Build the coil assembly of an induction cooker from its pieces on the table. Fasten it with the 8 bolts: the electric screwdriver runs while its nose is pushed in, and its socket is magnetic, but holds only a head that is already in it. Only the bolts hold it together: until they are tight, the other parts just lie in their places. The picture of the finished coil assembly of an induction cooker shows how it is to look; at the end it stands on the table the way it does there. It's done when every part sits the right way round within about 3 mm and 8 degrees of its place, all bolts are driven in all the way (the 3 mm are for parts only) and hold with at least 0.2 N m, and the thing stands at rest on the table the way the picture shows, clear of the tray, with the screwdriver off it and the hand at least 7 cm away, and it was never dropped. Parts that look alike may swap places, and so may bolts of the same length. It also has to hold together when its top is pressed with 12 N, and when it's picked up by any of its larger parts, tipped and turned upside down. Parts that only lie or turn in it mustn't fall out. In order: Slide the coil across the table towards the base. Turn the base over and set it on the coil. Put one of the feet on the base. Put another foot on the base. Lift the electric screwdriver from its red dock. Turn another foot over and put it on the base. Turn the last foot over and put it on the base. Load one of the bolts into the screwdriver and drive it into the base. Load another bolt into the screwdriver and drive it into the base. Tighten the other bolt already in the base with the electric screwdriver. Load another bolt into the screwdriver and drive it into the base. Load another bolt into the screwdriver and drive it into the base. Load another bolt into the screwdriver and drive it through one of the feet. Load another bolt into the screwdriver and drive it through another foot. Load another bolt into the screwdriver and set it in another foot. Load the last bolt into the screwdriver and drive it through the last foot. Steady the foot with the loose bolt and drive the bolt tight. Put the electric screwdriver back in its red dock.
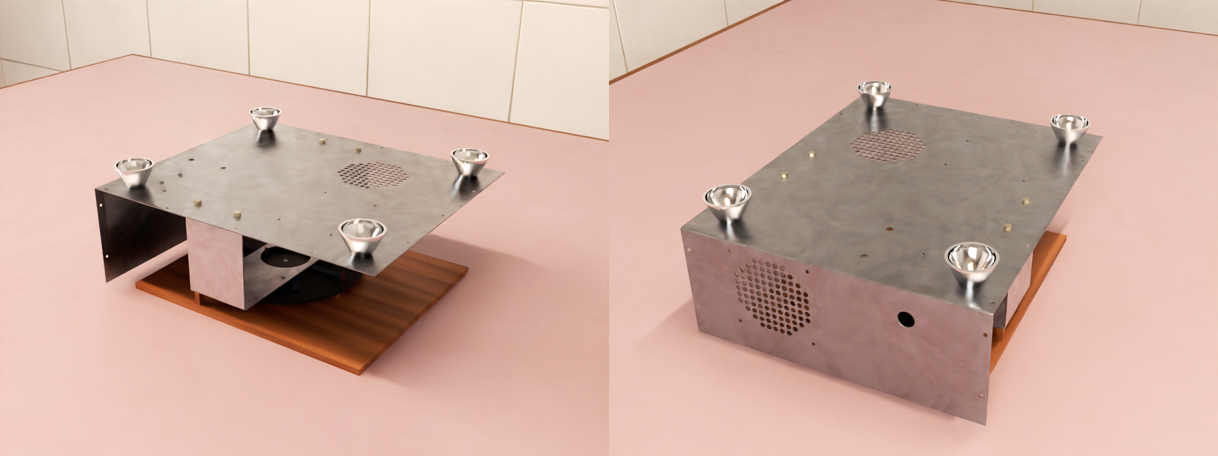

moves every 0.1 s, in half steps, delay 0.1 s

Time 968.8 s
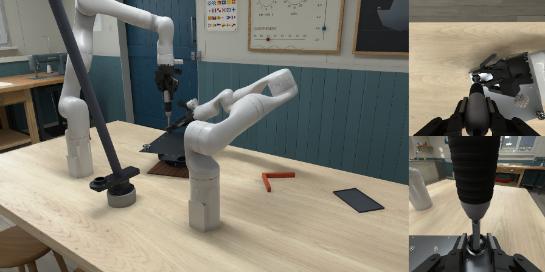C518 R457617637414544527530499595034e570555556 L456581636500600501580501440031e387478606

L500508500
hold
hold
hold
hold
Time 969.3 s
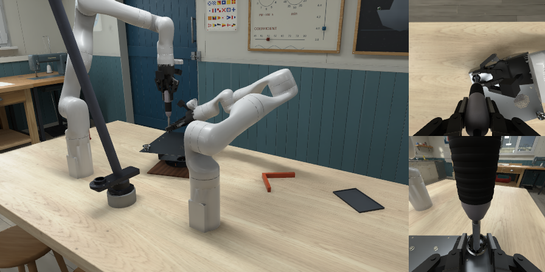C518 R457617637414544527530499595034e570555556 L456581636500600501580501440031e387478606

hold
hold
L500508500
hold
hold
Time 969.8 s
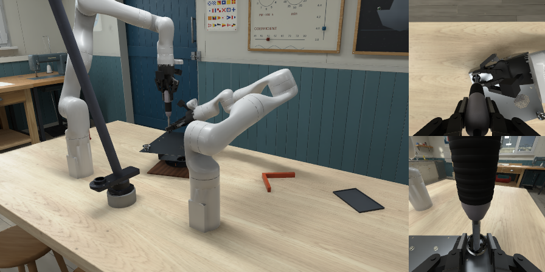C518 R457617637414544527530499595034e570555556 L456581636500600501580501440031e387478606

hold
hold
hold
L500508500
hold
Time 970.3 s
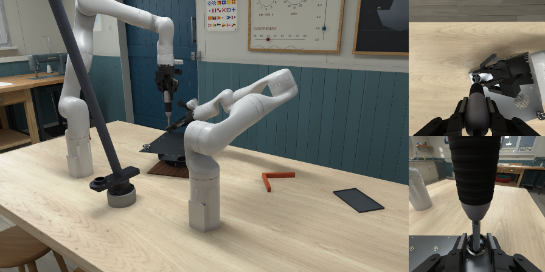C518 R457617637414544527530499595034e570555556 L456581636500600501580501440031e387478606

hold
hold
hold
L500508500
hold
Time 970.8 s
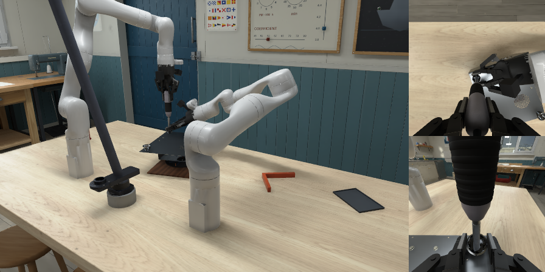C518 R457617637414544527530499595034e570555556 L456581636500600501580501440031e387478606

hold
hold
hold
hold
L500508500
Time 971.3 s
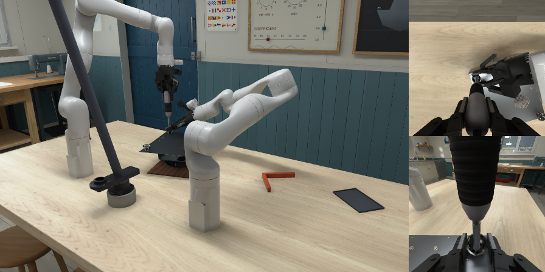C518 R457617637414544527530499595034e570555556 L456581636500600501580501440031e387478606

hold
hold
hold
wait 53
R500498500501500502516
hold
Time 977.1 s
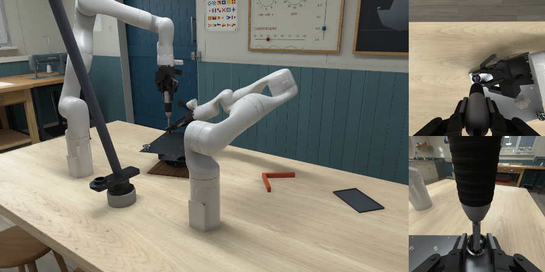C518 R457617637414544527530499595034e570555556 L456582636500600501580501440031e387478606

hold
R500498500500500500500
hold
hold
hold
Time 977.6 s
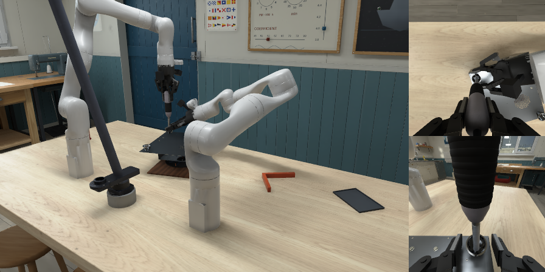C518 R457616637414544527530499595050e570555556 L456582636500600501580501440031e387478606

hold
hold
R500502500 L500506500
L499502498
L499498498
L499492498
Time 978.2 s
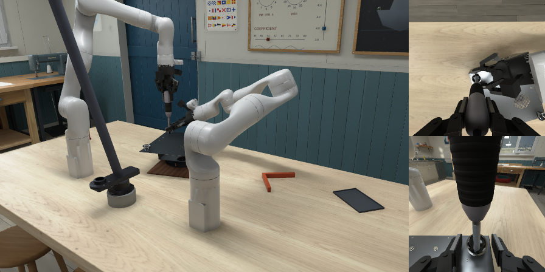C518 R457617637414544527530499595050e570556556 L456581636500600501580501440031e387478606

L499482498
L502468499
L503456500
L500462500
L500468500
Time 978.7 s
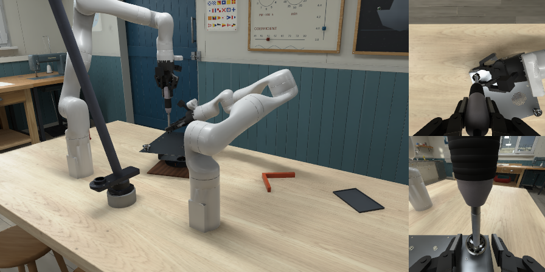C518 R457617637414544527530499595050e570556556 L456575636500600501580501440031e385477604

L500476500
L501488502
L501494502
L500498500
hold
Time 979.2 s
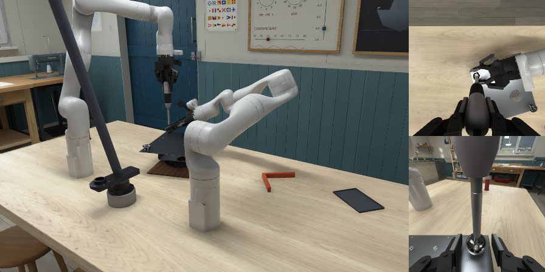C518 R457617637414544527530499595050e570556556 L456571636500600501580501440031e385477604

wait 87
R502498499 L500496500
R506494498 L500490500
R512488496 L498480501
R519482496 L492470503
R526474491 L483466510
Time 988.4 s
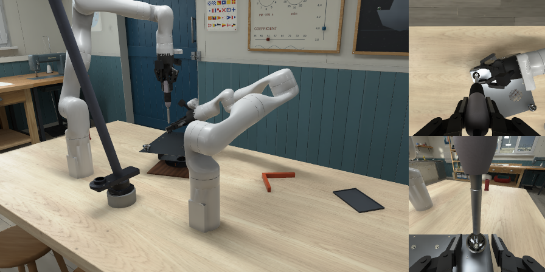C518 R458615636414544527530499595050e571554554 L456568636500600501580501440031e384477603

R536464491 L465470520
R540456491 L447478529
R541446488 L428490537
R538440485 L417502543
R540440476e512452459 L412508546
